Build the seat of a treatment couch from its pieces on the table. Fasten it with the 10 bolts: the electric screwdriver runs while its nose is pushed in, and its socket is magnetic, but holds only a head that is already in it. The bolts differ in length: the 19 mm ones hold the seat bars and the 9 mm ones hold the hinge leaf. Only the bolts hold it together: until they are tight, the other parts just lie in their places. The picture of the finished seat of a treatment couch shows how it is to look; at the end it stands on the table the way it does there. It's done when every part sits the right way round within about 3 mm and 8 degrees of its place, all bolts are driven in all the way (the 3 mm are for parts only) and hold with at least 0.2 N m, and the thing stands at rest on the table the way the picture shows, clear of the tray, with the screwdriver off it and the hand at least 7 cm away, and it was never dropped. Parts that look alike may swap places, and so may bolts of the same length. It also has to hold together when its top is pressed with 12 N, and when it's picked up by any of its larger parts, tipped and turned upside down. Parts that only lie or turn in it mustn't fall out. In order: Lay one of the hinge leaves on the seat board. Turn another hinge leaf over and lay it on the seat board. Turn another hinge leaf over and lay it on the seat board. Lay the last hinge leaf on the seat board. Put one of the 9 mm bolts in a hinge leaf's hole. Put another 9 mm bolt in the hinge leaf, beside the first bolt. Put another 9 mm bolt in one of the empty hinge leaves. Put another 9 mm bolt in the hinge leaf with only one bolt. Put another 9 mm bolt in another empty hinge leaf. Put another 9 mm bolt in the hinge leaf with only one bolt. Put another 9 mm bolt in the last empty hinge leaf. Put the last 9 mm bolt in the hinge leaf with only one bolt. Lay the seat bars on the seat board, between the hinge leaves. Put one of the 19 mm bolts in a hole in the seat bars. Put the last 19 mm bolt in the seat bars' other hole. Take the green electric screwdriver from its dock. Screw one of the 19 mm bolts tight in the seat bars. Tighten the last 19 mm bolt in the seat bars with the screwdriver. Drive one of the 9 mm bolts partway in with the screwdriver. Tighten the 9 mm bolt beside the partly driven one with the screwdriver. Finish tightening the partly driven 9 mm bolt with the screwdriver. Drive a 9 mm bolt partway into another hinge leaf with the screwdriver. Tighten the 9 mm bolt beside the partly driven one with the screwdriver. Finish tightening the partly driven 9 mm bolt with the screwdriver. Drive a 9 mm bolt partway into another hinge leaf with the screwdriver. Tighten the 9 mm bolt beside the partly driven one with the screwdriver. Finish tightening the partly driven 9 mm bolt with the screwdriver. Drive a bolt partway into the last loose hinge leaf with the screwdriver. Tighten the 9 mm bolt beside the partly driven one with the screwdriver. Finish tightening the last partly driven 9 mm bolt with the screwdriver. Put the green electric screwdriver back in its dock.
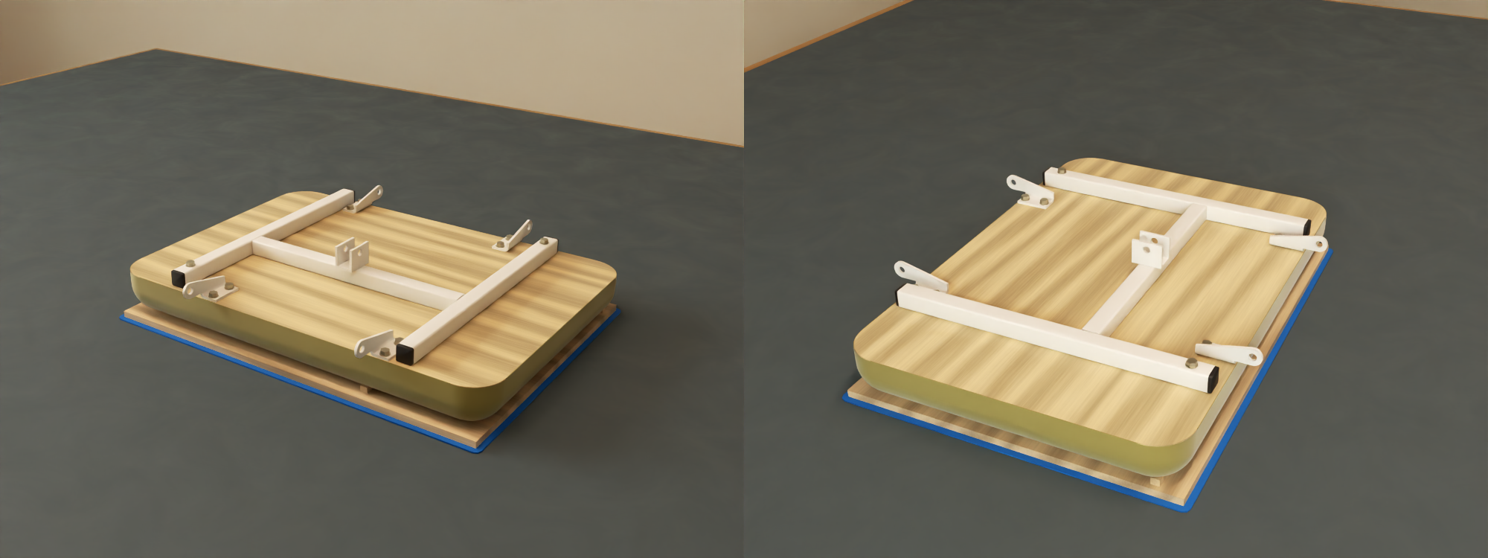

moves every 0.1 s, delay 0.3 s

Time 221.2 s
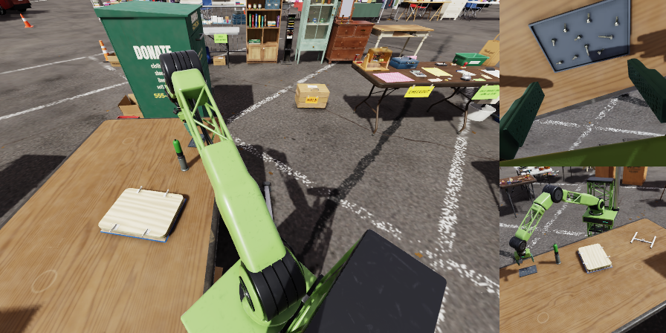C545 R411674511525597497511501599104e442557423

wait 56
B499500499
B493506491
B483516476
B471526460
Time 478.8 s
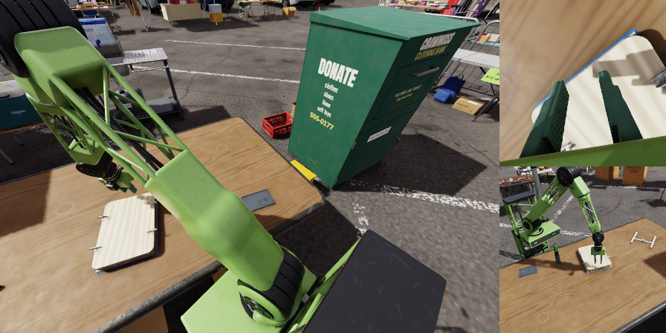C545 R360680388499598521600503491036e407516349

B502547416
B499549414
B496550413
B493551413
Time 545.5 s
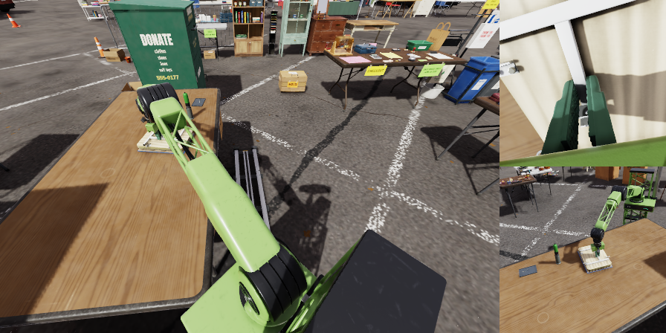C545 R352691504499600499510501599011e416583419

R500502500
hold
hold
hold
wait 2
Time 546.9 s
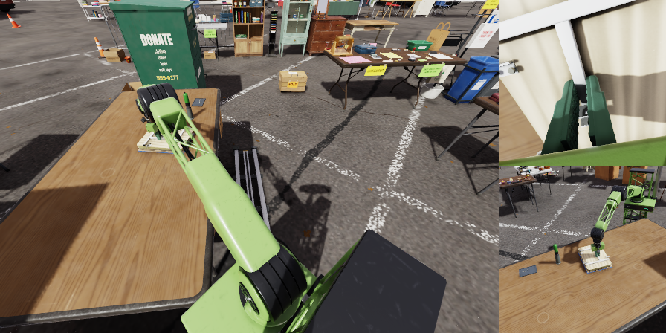C545 R352691504499600499510501599011e416583419

hold
hold
hold
hold
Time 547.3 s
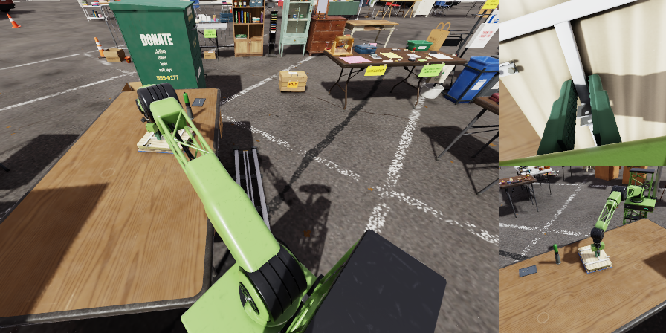C545 R352691504499600499510501599016e416583419

hold
hold
hold
hold
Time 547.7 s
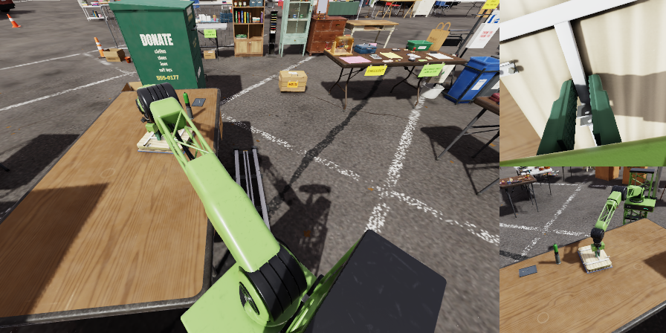C545 R352691504499600499510501599016e416583419

hold
hold
hold
hold
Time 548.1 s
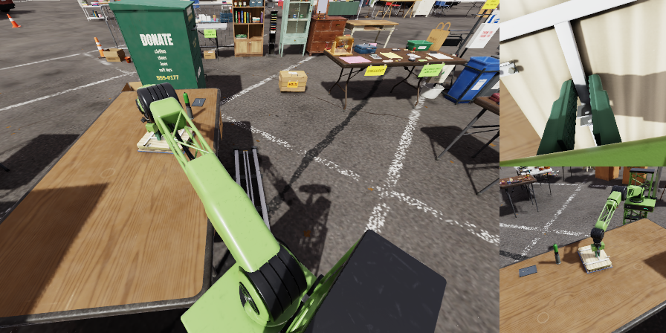C545 R352691504499600499510501599016e416583419

hold
hold
hold
hold
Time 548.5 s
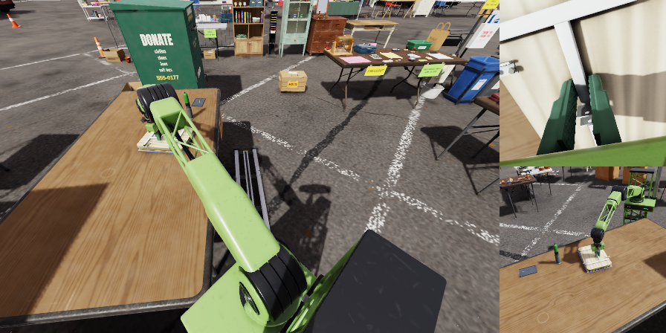C545 R352691504499600499510501599016e416583419

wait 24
R500498500
R500496500
R500492500
R500488500
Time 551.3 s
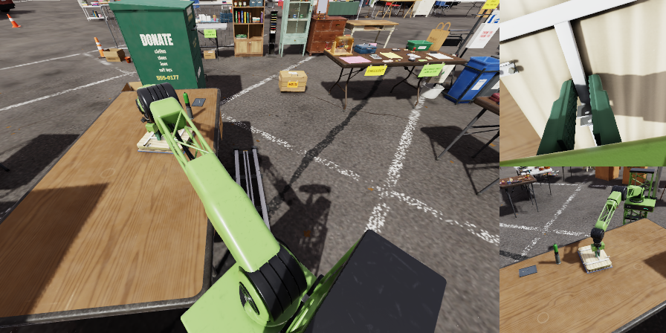C545 R352691504499600499510501599016e416583418

R500483500
R500479500500500500520
R501480500
R501482500
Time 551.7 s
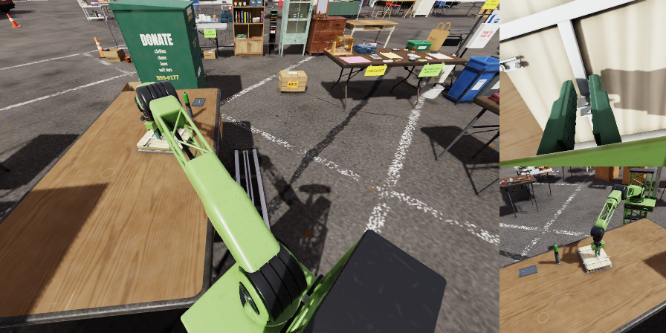C545 R352686504499600499510501599016e417580418

R500487501
R499493500
R500498500
R500499500
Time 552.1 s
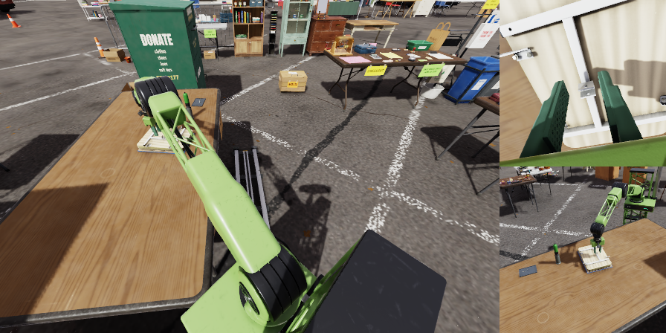C545 R352679504499600499510501599036e417576417

hold
hold
hold
hold
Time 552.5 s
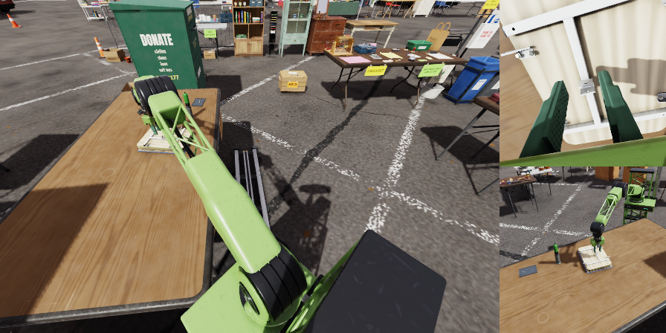C545 R352678504499600499510501599036e418576417

hold
B501499500
B504496501
B509492502
B515488503
B521484503
B525479504
B530475505
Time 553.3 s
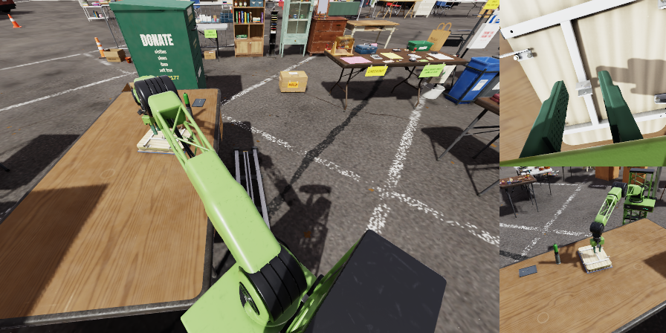C545 R352677504499600499510501599036e417576418

B534472506
B538468507
B542465507
B545462508
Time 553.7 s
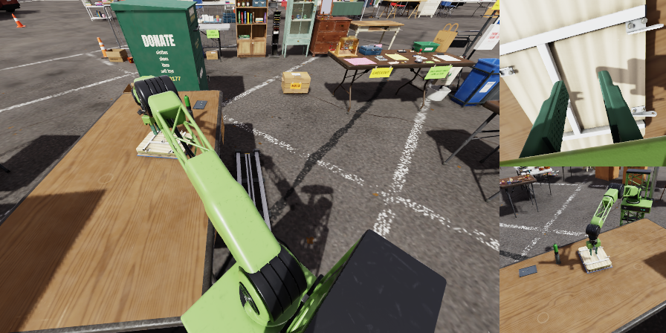C545 R352677505499600499510501599036e417576419

B548459508
B550457509
B552454509
B553453510
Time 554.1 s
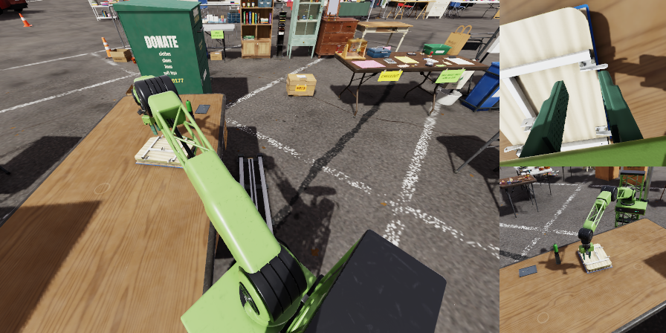C545 R352678504499600499510501599036e417576420

B554452510
B554450510
B553449510
B553450509
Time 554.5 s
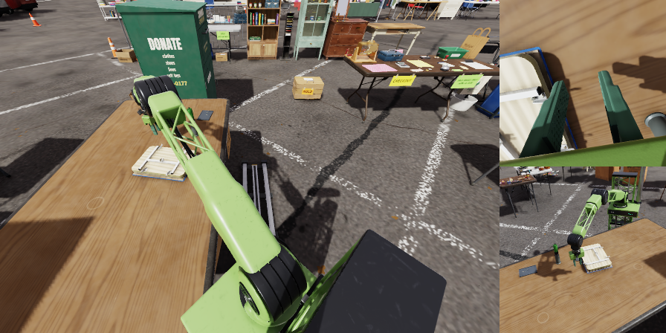C545 R352678504499600499510501599036e417576420

B552451509
B550451509
B548452509
B546454509
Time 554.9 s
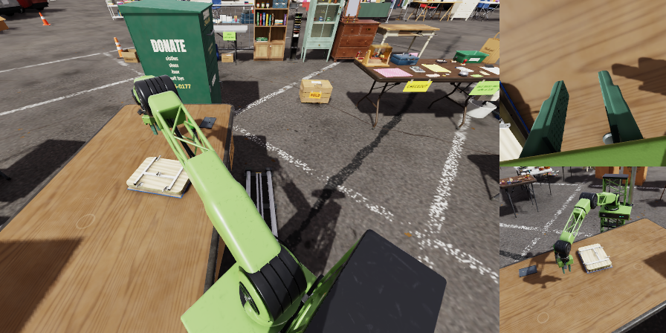C545 R352677504499600499510501599036e417576417

B543456509
B540459508
B536463507
B532466506
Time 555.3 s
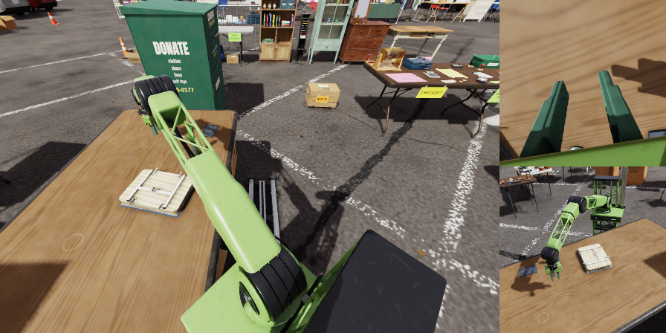C545 R352678504499600499510501599036e417576419

B528470505
B525474505
B520478504
B515483503
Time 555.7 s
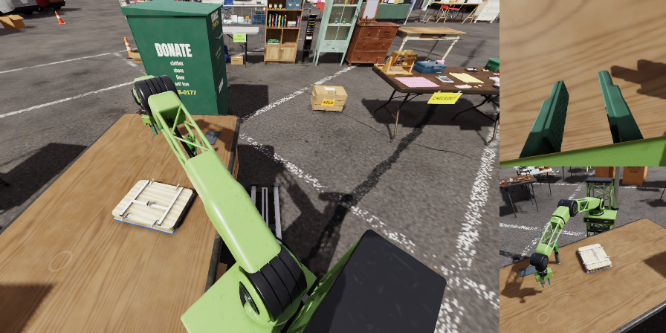C545 R352677504499600499510501599036e417576418

B511488502
B506493501
hold
hold
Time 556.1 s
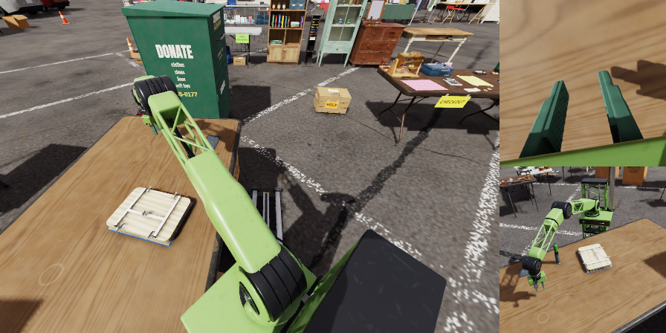C545 R352678504499600499510501599036e417576417

hold
hold
hold
hold
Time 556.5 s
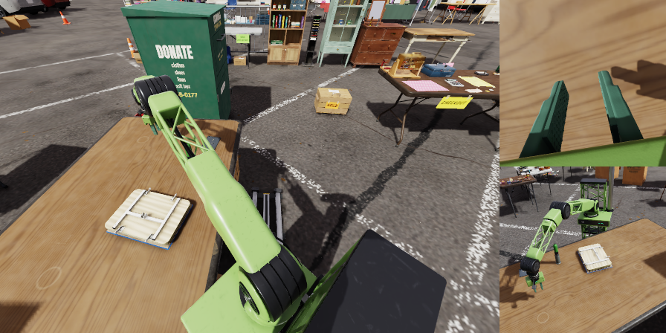C545 R352678504499600499510501599036e418576417

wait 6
R501500500
R503500500500500499500
R509501500500500497500
R518503500499501493500
R530505499498501489500
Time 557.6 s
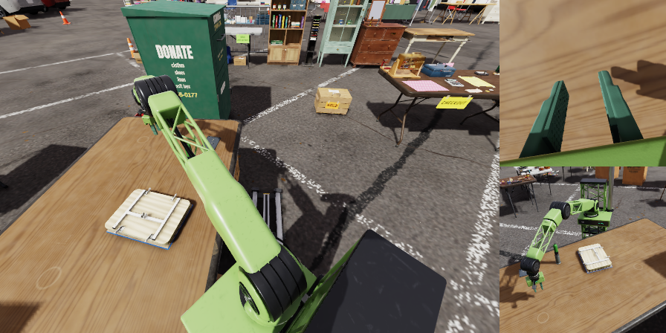C545 R353678504499600499510501599036e418576417

R542508499497501485500
R551508499497501482500
R556508499497501480500
R558507499497502478500
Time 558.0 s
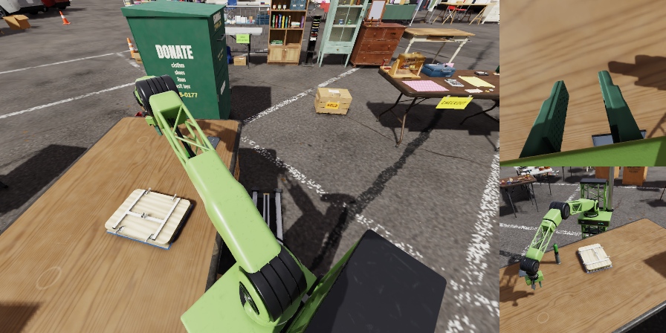C545 R365679504514599497512502599036e419576418

R558507499497502478500
R557507498496501478500
R557504498496501478500
R556504499497502478500
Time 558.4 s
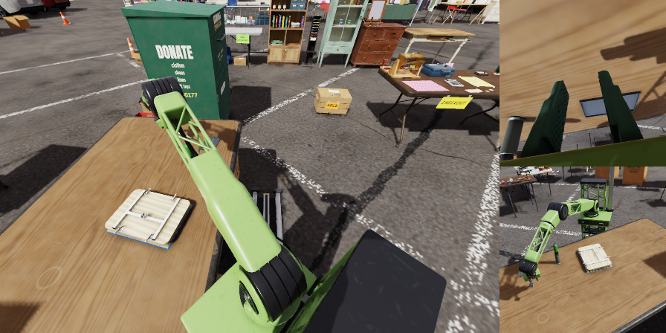C545 R389683504542590492515502599036e422579421

R556505499497502479500
R555505499497501479500
R555504500497501478500
R552505500497501479500
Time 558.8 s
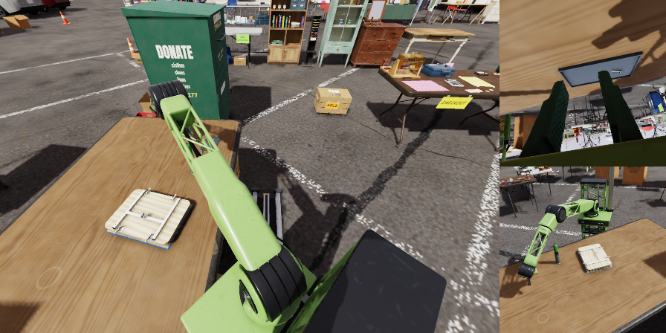C545 R413685503567573487517502598036e425584425

R546506500497501482500
R535506500497501486500
R524507500498501490500
R514507500499500494500
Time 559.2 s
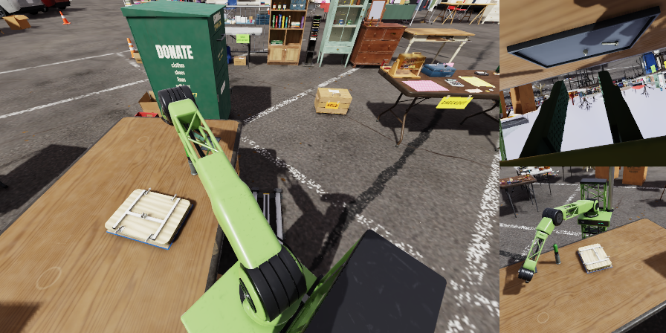C545 R432687503583553483519501598036e428589429

R506504499500500497500
hold
R500501500
hold
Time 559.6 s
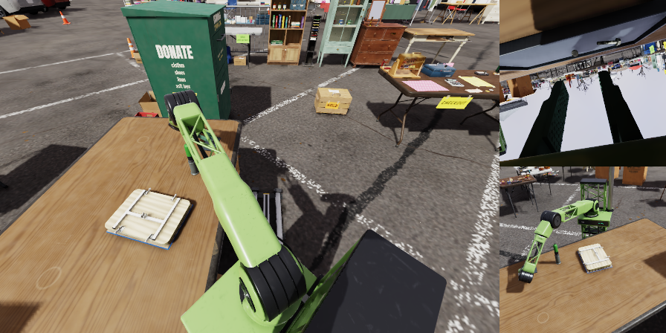C545 R441689503589542482520501598036e431595433

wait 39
R500501500
hold
R500503500500501500477
R500506500500502500500
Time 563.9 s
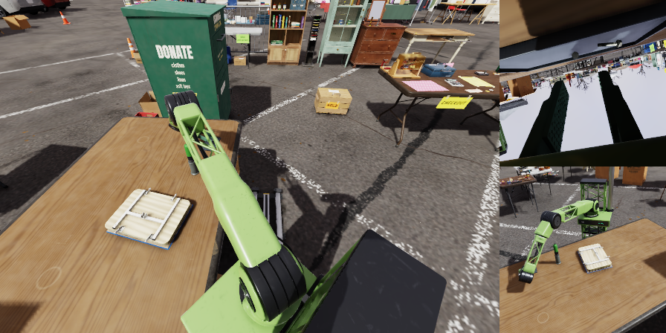C545 R441690503589542481520500598036e431596433

R500509500
R499509500500501500500
R499508500500501500500
R500508500
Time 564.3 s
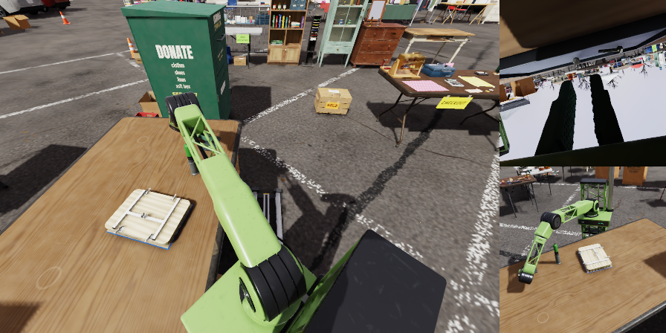C545 R441692503589542480522500598014e431598433

R500507500
R500505500
R500504500
R500503500
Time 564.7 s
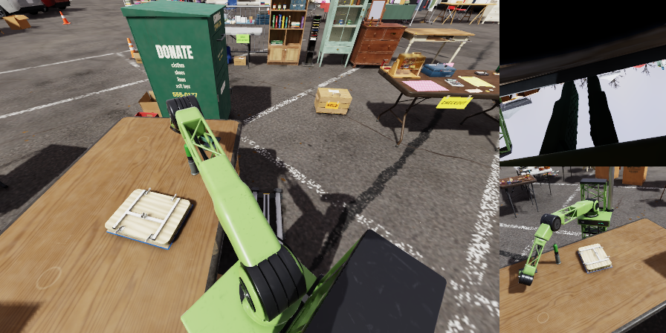C545 R441695503589542479523500597013e431602434

hold
hold
hold
hold
hold
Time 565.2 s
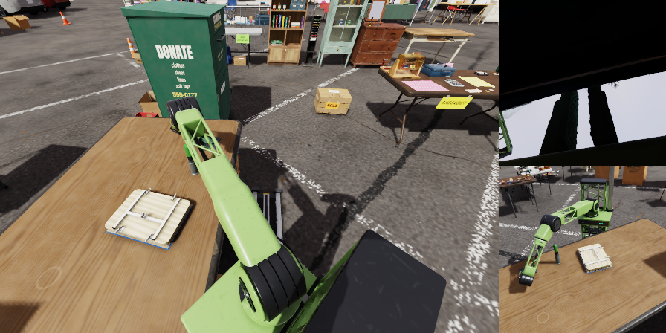C545 R441696503589541479523500597013e431602434

hold
R500502500500500500493
R500502500500500500493
R500502500500500501489
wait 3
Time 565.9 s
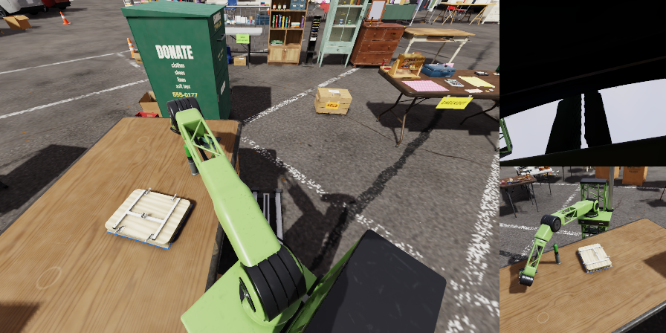C545 R441696503589541479523500597006e431602434

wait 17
R500501500
R500498500
R500495500
R498489497502502500500
R496486493504505499500
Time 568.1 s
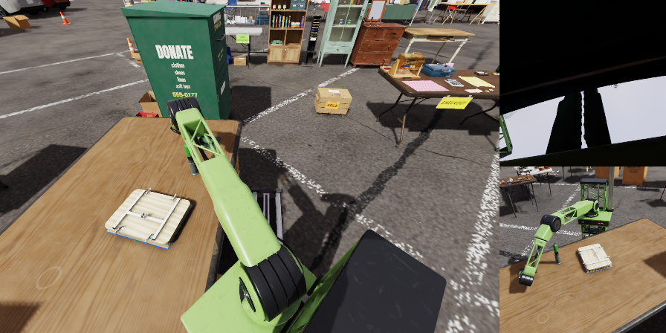C545 R441696503589541479523500597006e431602434

R491485484508509498500
R486486475512514498500
R480488466517520498500
R478491461520524497500
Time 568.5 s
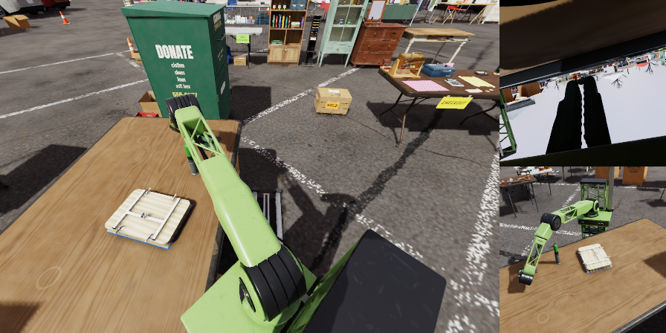C545 R440692502588542477526497596006e431599434

R476493458521525497500
R474495456522526497500
R473495456523527497500
R472496456523527497500
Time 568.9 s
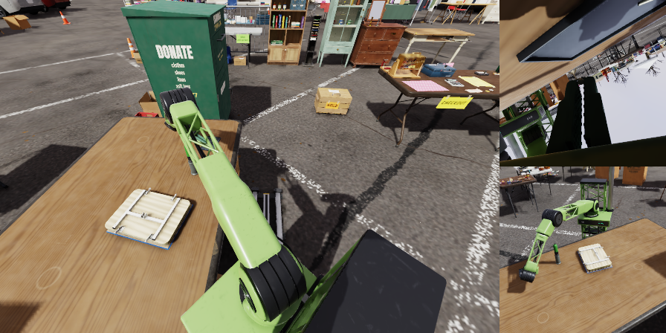C545 R433687488582546466549474583006e428590430

R472495456523528498500
R471494457524528498500
R471494458524528497500
R471495458524528497500
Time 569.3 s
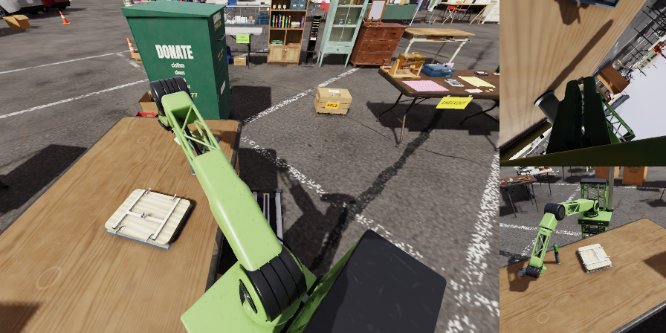C545 R422685469569556454572449547006e426577423

R471496458524528497500
R471496457524529498500
R471497459524528498500
R473496461524527497500
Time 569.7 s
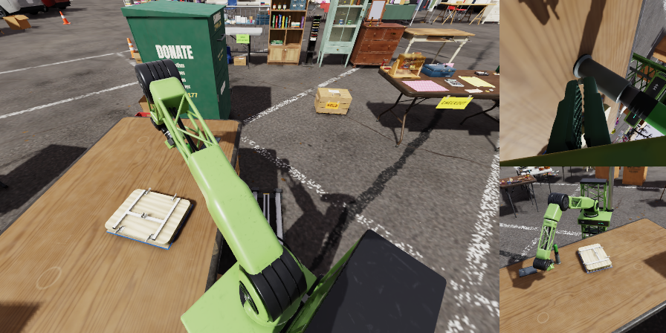C545 R408683448551572453577437488006e424555410

R473495463524527497500
R475495464523526497500
R476495466521524498500
R478495467520523497500
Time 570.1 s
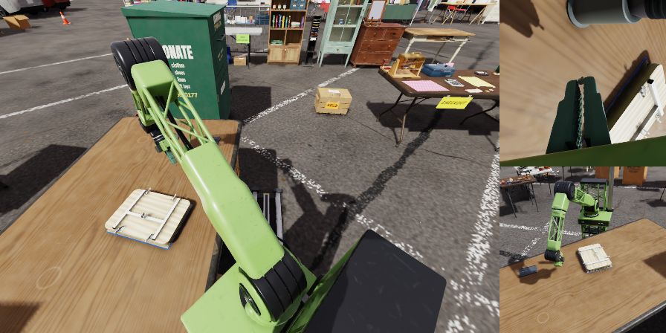C545 R397682430538585464559448439006e421539395

R480494469520522497500
R480495470519521498500
R482495473517520498500
R484495475515518498500
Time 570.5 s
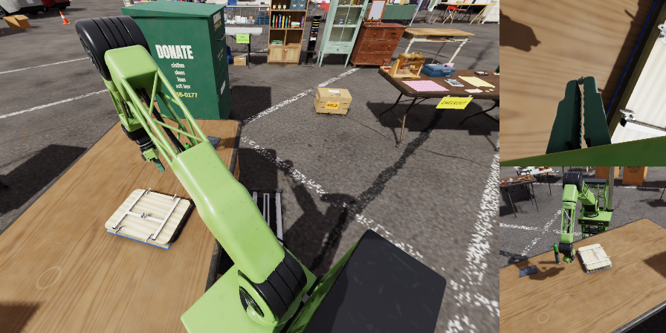C545 R386680416531593480530471409006e417528379

R488496480512514498500
R491497485509510498500
R495498491506506499500
R497499495503503500500
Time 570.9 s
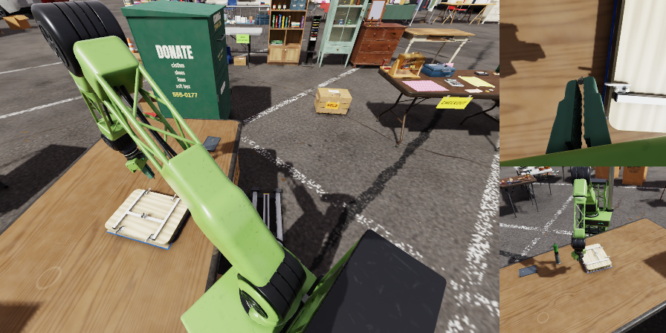C545 R380678405530595494505492400006e413523369

hold
R500500500500501500500
hold
hold
